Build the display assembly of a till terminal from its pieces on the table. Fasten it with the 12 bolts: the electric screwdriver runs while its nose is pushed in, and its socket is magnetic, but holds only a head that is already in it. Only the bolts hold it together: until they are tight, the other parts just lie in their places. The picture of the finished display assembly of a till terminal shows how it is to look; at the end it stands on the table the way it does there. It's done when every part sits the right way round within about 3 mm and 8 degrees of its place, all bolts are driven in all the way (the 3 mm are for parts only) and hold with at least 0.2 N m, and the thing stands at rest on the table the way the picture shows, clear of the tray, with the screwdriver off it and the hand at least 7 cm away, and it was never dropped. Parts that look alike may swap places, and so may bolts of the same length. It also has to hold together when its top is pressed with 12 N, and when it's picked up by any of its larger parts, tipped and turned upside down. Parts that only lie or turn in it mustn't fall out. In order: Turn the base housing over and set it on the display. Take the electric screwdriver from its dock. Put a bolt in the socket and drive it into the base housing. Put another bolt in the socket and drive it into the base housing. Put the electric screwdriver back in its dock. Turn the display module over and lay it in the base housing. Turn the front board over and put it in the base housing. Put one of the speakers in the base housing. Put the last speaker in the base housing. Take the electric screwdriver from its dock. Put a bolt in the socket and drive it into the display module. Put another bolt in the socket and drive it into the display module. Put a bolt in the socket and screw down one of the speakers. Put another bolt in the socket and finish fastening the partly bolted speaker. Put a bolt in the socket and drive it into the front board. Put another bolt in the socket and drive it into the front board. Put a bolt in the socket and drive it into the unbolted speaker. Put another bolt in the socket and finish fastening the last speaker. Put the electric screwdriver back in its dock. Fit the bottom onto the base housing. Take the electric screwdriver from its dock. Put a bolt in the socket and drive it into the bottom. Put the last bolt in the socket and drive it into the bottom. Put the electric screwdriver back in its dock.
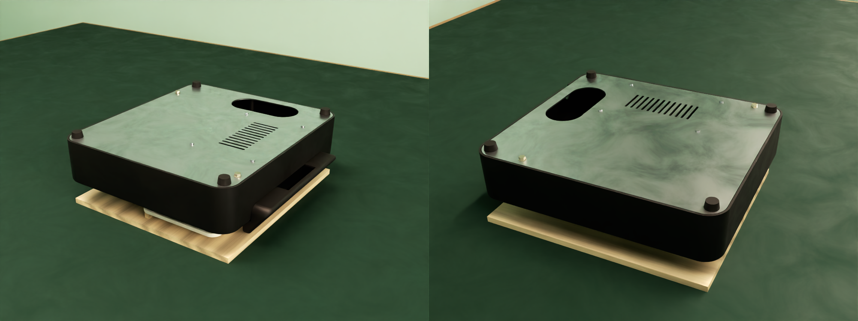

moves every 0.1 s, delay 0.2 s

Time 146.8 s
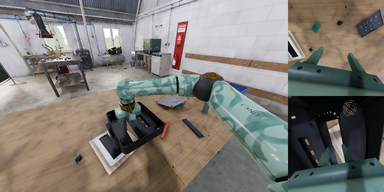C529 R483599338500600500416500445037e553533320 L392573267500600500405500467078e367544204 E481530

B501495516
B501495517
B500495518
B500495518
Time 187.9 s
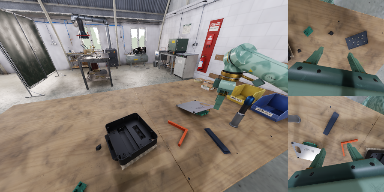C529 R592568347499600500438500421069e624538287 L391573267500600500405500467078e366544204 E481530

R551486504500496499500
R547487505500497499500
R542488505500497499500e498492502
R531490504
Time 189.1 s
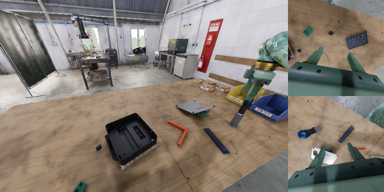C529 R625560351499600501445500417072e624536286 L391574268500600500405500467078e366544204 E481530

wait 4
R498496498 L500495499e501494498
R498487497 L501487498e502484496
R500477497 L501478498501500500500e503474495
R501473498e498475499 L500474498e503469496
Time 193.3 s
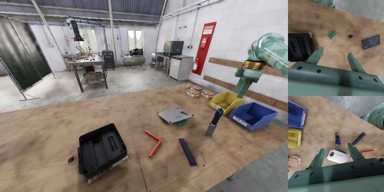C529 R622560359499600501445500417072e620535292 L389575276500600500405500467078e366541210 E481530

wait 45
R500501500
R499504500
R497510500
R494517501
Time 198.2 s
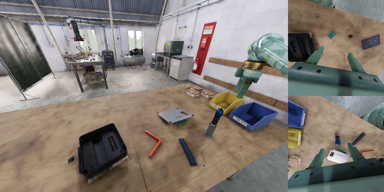C529 R622561359499600501445500417072e620535292 L389575276500600500405500467078e366541210 E481530

R492525504
R490532506
R489536507
R490536506
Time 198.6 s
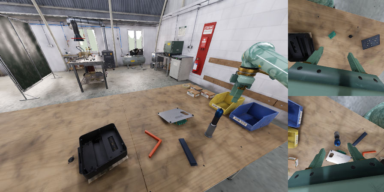C529 R619570361499600501445500417072e621538292 L389575276500600500405500467078e366541210 E481530

R491536504
R494537503
R497538503
R499538501
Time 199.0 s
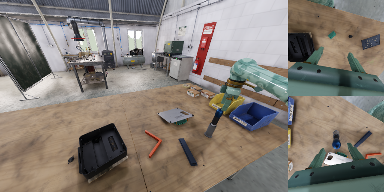C529 R615586363500600500445500417072e621543292 L389575276500600500405500467078e366541210 E481530

R500535499
R500528497
R500520497
R500512498
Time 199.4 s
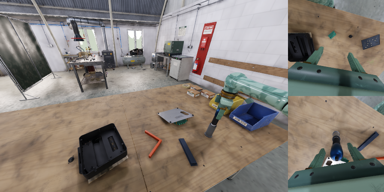C529 R614601363499600500445500417072e622546291 L389575276500600500405500467078e366541210 E481530

R500505499
R500501500
R500500500
hold
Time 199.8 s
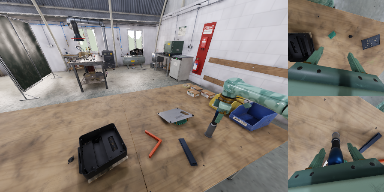C529 R614606363499600501445500417072e622548290 L389575276500600500405500467078e366541210 E481530

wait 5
R500499500500500500460
R500499500500500500460
R500499499500500500460
R500500499500500500464
hold
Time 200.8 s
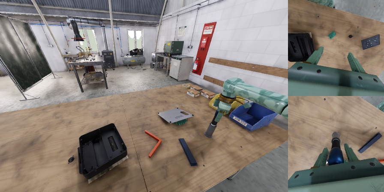C529 R614606363499600501445500417037e622548290 L389575276500600500405500467078e366541210 E481530

hold
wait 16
R500498499 L500501501500502500460
R500495499 L500503503500506500460
R500487500 L500506507500514500460
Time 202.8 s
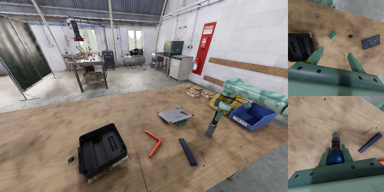C529 R614606363499600501445500417034e622548290 L389575276500600500405500467078e366541210 E481530

R500476500 L500510512500524500466
R500465501 L500515517501532500500
R500457501 L499518520501539500500
R498452500 L497520521501543500500
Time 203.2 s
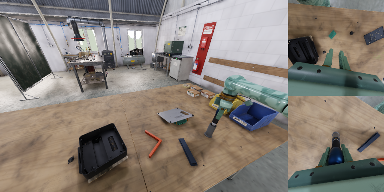C529 R614601363499600501445500417034e622547290 L388578279500600500401500487008e366542213 E481530

R495450499 L497521521501544500500
R489454497 L498521521501544501500
R478464495e496487503 L499520521501544501500
R467476493 L500519519500541500500e507522519
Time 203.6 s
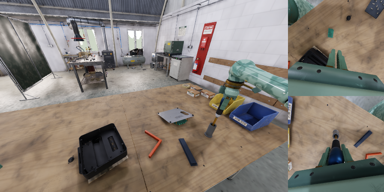C529 R614582363499600501445500417034e621543292 L388586288501600500411501546008e367549220 E481530

R458488491 L501516516501536500500
R452496490e497496503 L501513512501527501500
R449495489 L501506509501516501500
R449494487 L501503504500508500500
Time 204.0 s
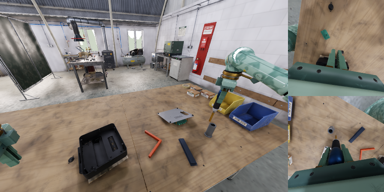C529 R601572360500600501445501417034e620540294 L388595296501600499453501588008e370557228 E481530

R448495487500500501500 L500501501500503500500
R447496488
R447497488
R446497488
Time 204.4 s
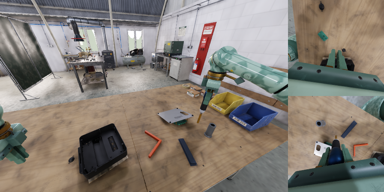C529 R580571356500600501445501417034e617538297 L388597299501600499468501595008e371560231 E481530

R445496489
R445496490
R446496491
R446496491
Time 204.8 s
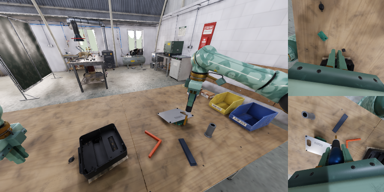C529 R557570352499600501445500417034e609535304 L388597299500600500468500595008e371560231 E481530

R446496490
R446496489
R447496488500499501500
R447496488
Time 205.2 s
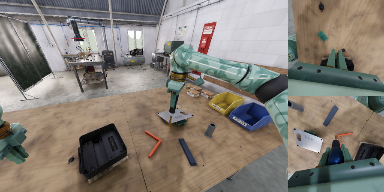C530 R534569348500600501445500417034e596531312 L388597299500600500467500595008e371560231 E481530

R447496488
R450496488
R456496490
R466497492
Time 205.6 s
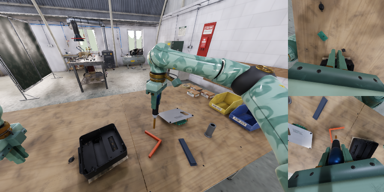C530 R512568343499600500446500416034e579526318 L388597299500600500467500595008e371560231 E481530

R477497494
R488497496
R495498498
hold
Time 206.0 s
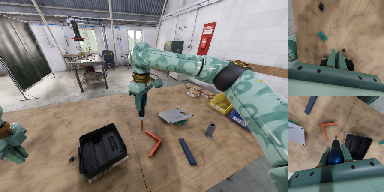C529 R497568340499600500446500416034e566524320 L388597299500600500467500595008e372560231 E481530

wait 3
R501498499
hold
hold
B501505504
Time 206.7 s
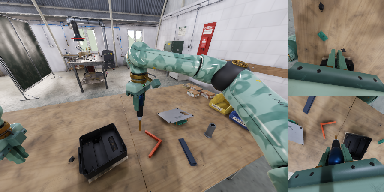C529 R496567340499600500446500416034e565524320 L388597299500600500467500595008e371560231 E481530

B502516512
B503529522
R495498497501500500500 B504540531
B504549538
